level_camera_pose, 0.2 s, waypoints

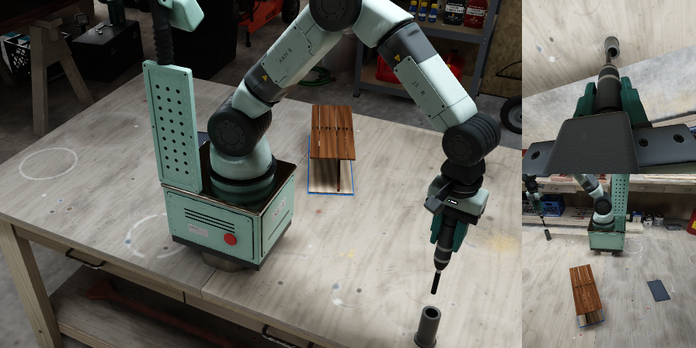R 345 719 786, 0 100 0, 82 0 -57, 31. Camera 1003, -1 58 81, 100 1 0
R586680447500600500582500443031

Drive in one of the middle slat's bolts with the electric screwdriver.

R584675458499600500584501446000
